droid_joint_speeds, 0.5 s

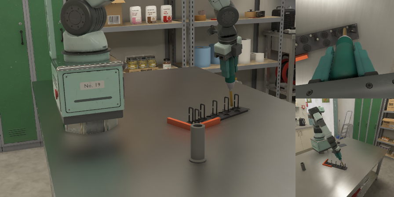R joints 37 44 28 109 1 22 48, 497 -98 168, 23 28 -93, 88 34 32, 36. Camera -203 -1332 449, 29 92 -26, 95 -31 -3

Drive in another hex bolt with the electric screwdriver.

[-0.72, 0.02, -0.51, -0.45, -0.37, 0.65, 0.65, 0.72]
